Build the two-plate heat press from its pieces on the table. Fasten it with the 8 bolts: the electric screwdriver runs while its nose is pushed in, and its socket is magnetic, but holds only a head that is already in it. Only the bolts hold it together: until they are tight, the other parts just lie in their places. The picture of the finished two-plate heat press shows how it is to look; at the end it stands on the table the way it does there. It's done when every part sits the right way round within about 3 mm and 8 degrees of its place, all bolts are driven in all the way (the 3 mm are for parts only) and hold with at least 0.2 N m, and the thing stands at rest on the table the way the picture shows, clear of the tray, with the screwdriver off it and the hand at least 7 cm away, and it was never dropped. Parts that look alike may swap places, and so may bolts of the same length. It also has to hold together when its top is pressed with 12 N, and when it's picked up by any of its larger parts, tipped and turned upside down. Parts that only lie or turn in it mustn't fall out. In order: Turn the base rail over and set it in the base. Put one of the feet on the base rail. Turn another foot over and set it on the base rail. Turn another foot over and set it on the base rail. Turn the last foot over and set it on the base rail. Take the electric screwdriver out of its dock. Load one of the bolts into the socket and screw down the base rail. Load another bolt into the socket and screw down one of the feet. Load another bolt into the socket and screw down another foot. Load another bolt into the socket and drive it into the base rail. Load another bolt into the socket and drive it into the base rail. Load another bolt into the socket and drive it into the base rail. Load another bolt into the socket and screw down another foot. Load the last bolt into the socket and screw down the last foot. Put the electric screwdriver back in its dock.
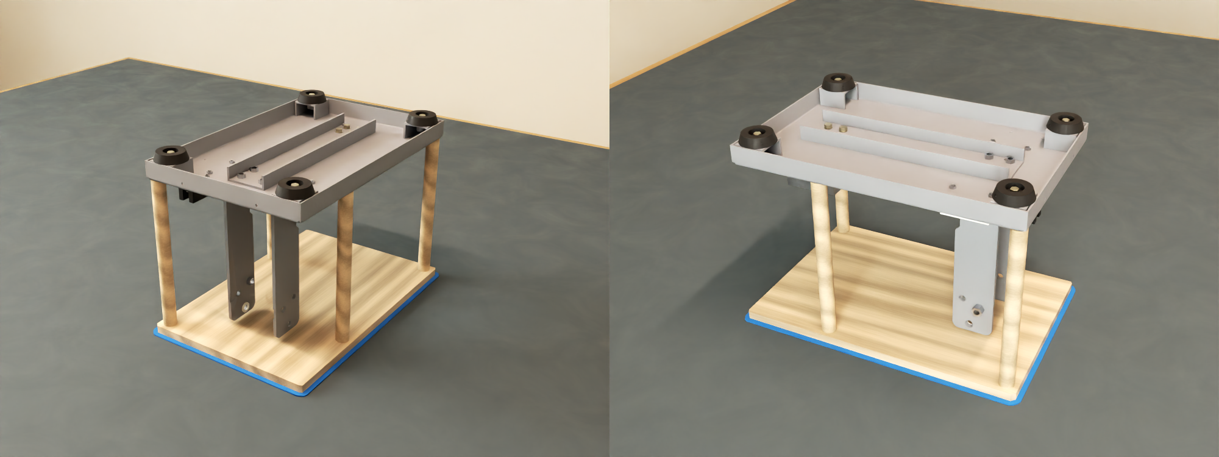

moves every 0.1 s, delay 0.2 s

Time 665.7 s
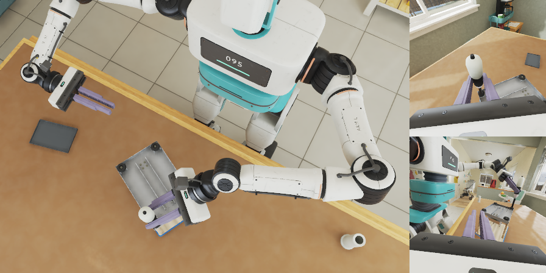C571 R431754361591509459459500409012e406720447 L462740275426561472466501594029e587689290

hold
L500510500
hold
L500511500
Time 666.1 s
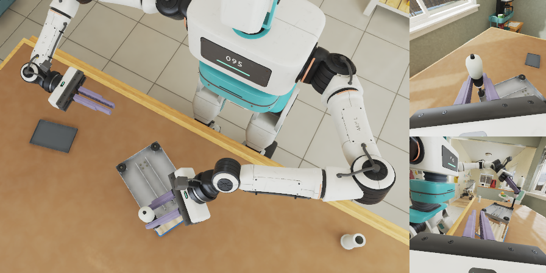C571 R431754361591509459459500409012e406720447 L462740275426561472466501594029e587689290

hold
hold
hold
hold
